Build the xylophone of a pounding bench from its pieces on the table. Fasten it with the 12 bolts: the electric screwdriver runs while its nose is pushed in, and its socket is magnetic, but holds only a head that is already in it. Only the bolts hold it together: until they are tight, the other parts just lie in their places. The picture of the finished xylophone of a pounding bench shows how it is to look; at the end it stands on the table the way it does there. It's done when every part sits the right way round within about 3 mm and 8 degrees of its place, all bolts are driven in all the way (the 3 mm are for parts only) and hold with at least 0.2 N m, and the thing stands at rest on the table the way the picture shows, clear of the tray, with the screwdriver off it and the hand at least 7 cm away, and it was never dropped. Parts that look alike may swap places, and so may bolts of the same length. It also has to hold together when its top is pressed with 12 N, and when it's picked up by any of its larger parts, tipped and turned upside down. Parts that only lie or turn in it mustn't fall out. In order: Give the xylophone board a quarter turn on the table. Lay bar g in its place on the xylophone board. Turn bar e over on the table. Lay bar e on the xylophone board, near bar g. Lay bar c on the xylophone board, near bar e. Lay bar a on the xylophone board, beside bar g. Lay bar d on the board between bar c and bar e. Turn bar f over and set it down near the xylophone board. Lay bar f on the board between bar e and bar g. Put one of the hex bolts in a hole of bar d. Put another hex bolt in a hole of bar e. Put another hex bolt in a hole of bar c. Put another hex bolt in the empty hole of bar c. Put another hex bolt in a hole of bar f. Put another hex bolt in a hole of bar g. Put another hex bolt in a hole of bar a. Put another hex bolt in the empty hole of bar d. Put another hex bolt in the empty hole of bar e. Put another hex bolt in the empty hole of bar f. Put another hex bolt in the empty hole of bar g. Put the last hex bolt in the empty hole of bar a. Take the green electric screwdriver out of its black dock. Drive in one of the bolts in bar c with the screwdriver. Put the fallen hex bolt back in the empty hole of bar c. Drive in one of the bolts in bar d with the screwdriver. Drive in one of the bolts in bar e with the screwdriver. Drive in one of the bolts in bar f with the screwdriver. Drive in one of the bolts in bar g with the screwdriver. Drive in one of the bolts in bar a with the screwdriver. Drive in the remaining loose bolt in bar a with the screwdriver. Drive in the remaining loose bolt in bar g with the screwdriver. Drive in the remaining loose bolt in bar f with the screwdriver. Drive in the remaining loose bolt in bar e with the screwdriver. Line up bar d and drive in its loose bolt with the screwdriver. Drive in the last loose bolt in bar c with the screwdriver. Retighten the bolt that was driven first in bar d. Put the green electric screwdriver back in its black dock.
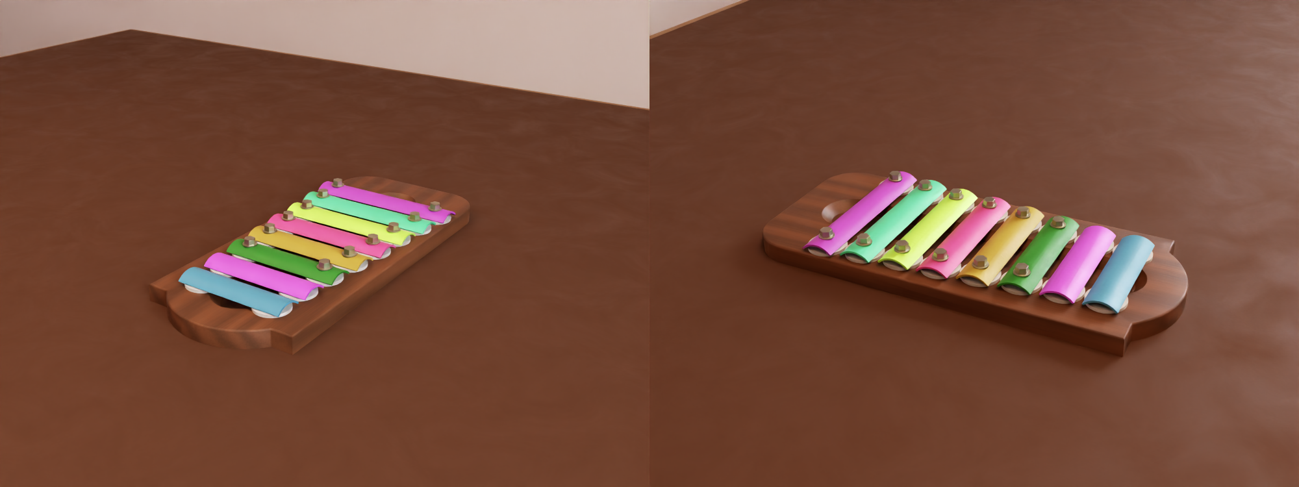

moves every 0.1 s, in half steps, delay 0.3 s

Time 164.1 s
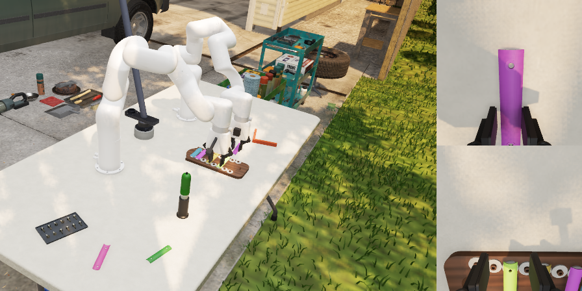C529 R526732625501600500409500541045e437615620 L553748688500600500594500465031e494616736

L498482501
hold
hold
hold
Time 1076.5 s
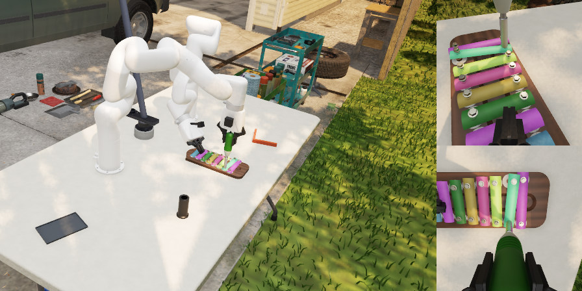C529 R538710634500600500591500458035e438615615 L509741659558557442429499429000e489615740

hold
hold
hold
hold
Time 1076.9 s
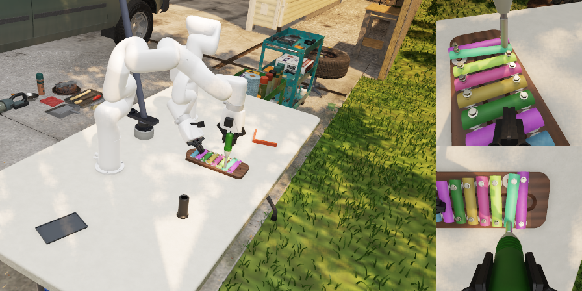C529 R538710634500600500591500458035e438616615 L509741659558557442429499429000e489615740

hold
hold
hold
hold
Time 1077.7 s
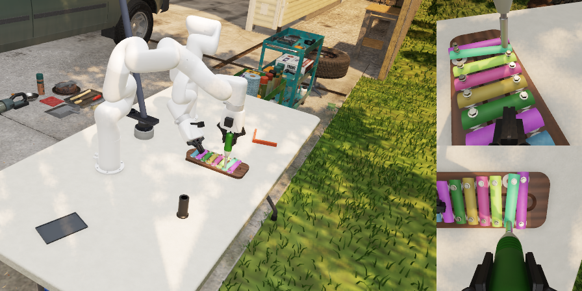C529 R538710634500600500591500458035e438616615 L509741659558556442429499429000e489615740

hold
hold
hold
hold
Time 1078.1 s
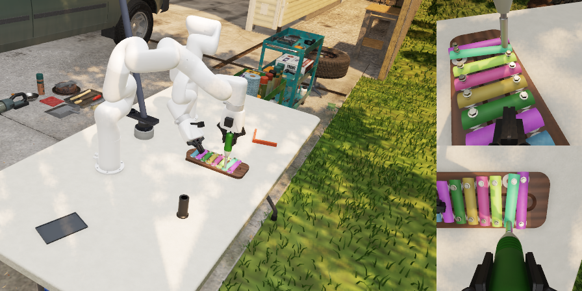C529 R538710634500600500591500458035e438616615 L509741659558556442429499429000e489615740

hold
hold
hold
hold
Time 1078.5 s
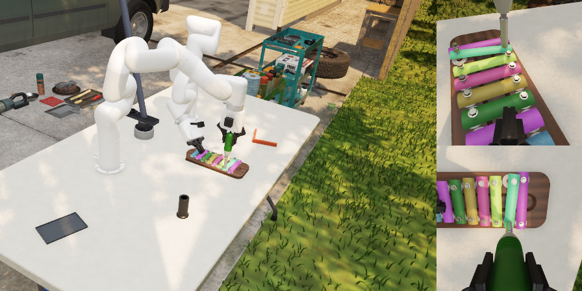C529 R538710634500600500591500458035e438616615 L509741659558556442429499429000e489615740

hold
hold
hold
hold
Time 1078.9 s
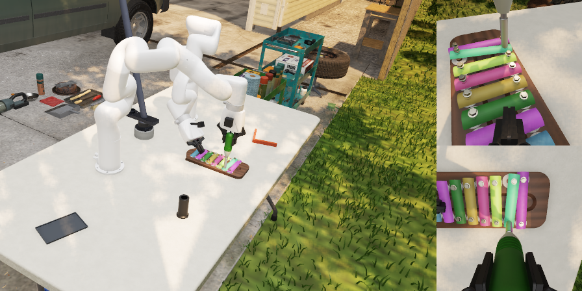C529 R538710634500600500591500458035e438616615 L509741659558556442429499429000e489615740

hold
hold
hold
hold
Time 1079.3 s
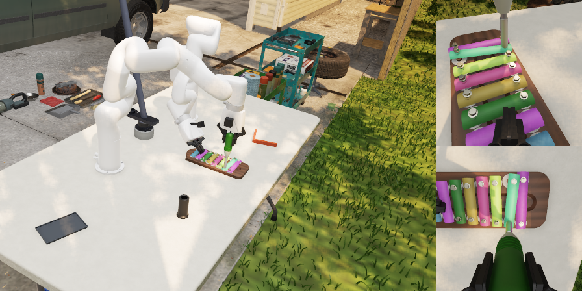C529 R538710634500600500591500458035e438616615 L509741659558556442429499429000e489615740

hold
hold
hold
hold
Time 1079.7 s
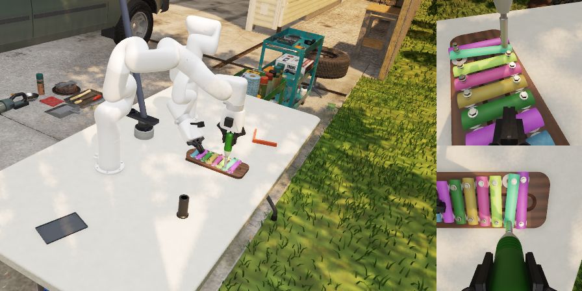C529 R538710634500600500591500458035e438616615 L509741659558556442429499429000e489615740

hold
hold
hold
hold
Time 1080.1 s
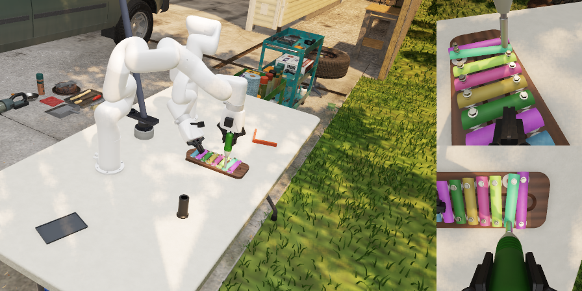C529 R538710634500600500591500458035e438616615 L509741659558556442429499429000e489615740

hold
hold
hold
hold
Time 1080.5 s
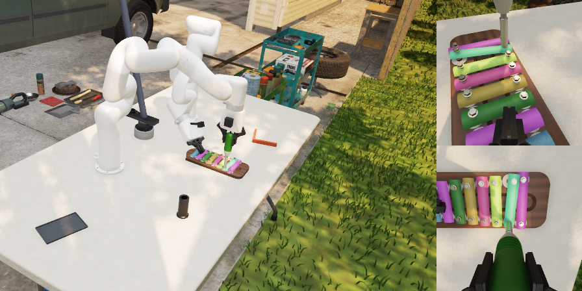C529 R538710634500600500591500458035e438616615 L509741659558556442429499429000e489615740

hold
hold
hold
hold
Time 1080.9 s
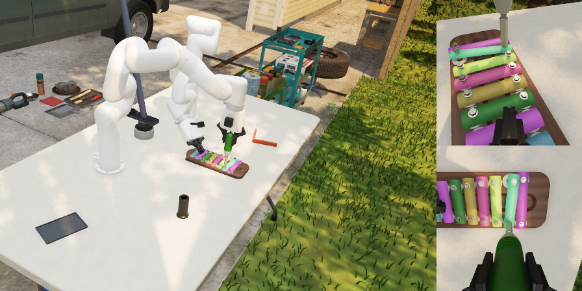C529 R538710634500600500591500458035e438616615 L509741659558556442429499429000e489615740

hold
hold
hold
hold
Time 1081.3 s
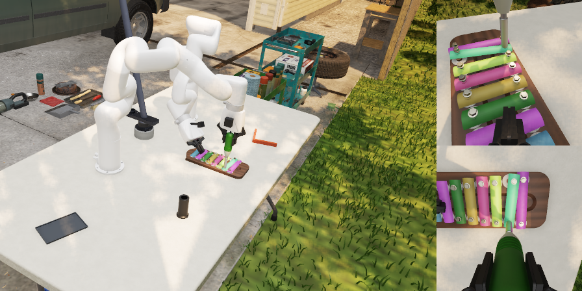C529 R538710634500600500591500458035e438616615 L509741659558556442429499429000e489615740

hold
hold
hold
hold
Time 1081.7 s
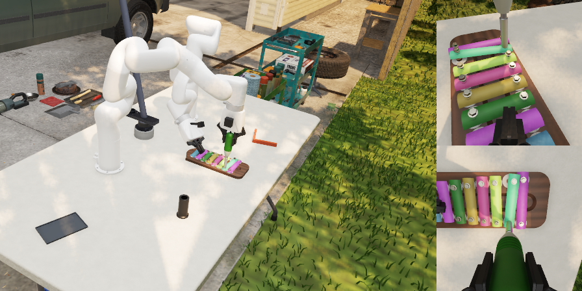C529 R538710634500600500591500458035e438616615 L509741659558556442429499429000e489615740

hold
hold
hold
hold
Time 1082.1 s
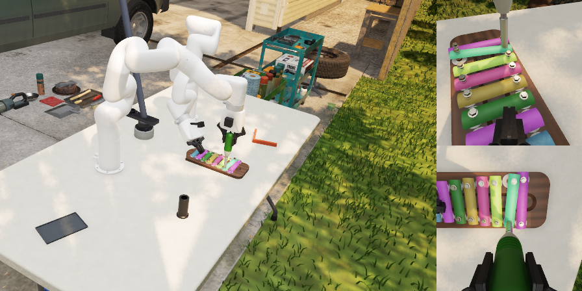C529 R538710634500600500591500458035e438616615 L509741659558556442429499429000e489615740

hold
hold
hold
hold
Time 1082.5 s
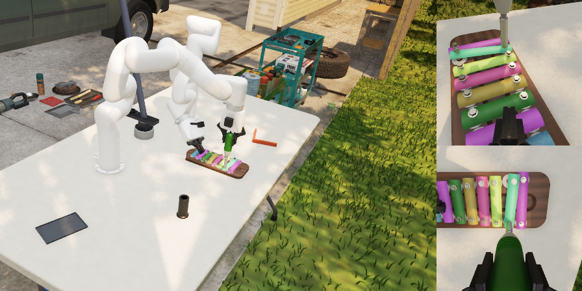C529 R538710634500600500591500458035e438616615 L509741659558556442429499429000e489615740

hold
hold
hold
hold
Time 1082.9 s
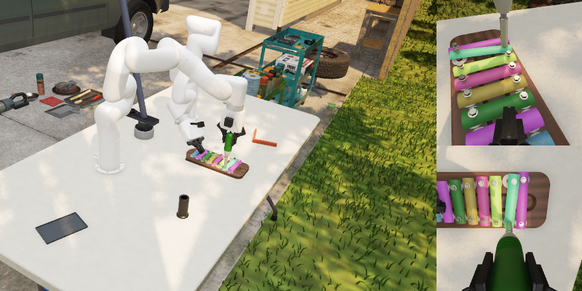C529 R538710634500600500591500458035e438616615 L509741659558556442429499429000e489615740

hold
hold
hold
hold
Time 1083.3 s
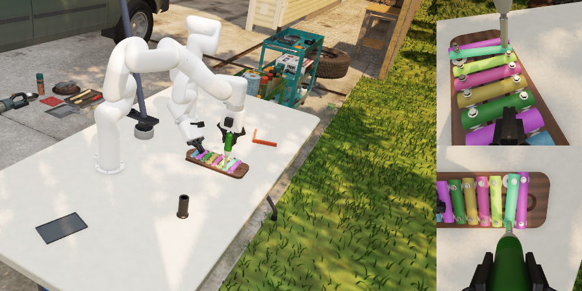C529 R538710634500600500591500458035e438616615 L509741659558556442429499429000e489615740

hold
hold
hold
hold
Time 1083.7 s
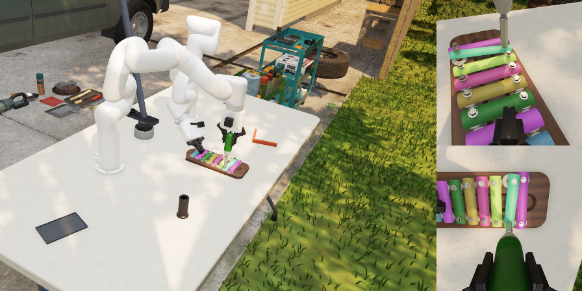C529 R538710634500600500591500458035e438616615 L509741659558556442429499429000e489615740

hold
hold
hold
hold
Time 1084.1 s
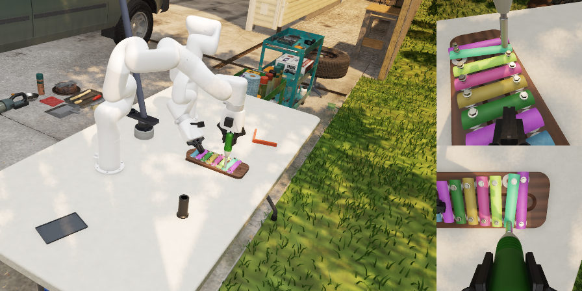C529 R538710634500600500591500458035e438616615 L509741659558556442429499429000e489615740

hold
hold
hold
hold
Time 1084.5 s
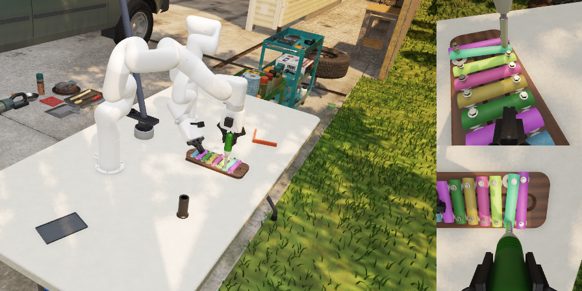C529 R538710634500600500591500458035e438616615 L509741659558556442429499429000e489615740

hold
hold
hold
hold
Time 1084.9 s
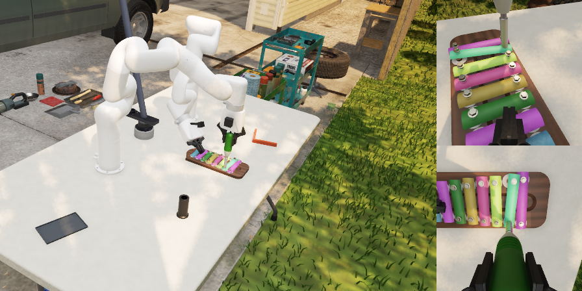C529 R538710634500600500591500458035e438616615 L509741659558556442429499429000e489615740

hold
hold
hold
R498504501
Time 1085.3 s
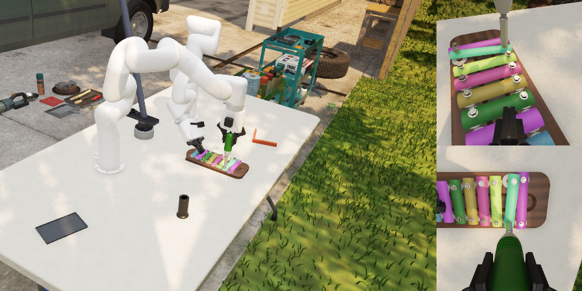C529 R538710634500600500591500458035e438616615 L509741659558556442429499429000e489615740

R497492499
R497480499500500500500
R497474502
R491470511497500502500
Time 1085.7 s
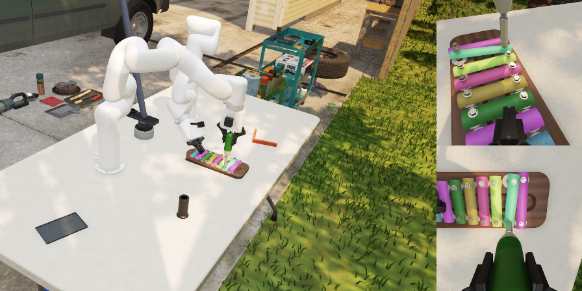C529 R538709634500600500591500458035e438615615 L509741659558556442429499429000e489615740

R483480521495500503500
R476494528492500503500
R476496525492500503500
R484498515
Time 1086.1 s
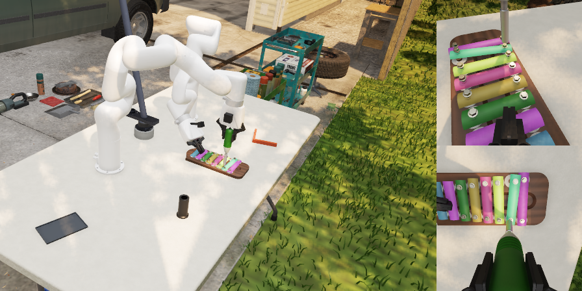C529 R536705635500600499591500458035e436615616 L509741659558557442429499429000e489615740

hold
hold
hold
hold
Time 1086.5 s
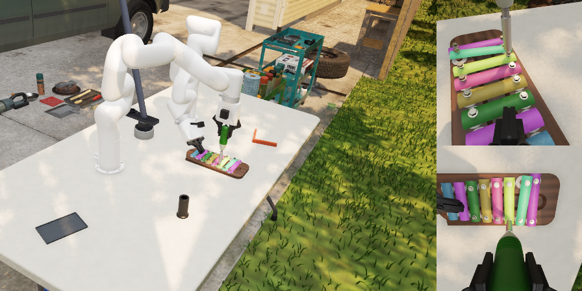C529 R532705640498600495591500458035e434614617 L509741659558557442429499429000e489614740

hold
hold
hold
hold
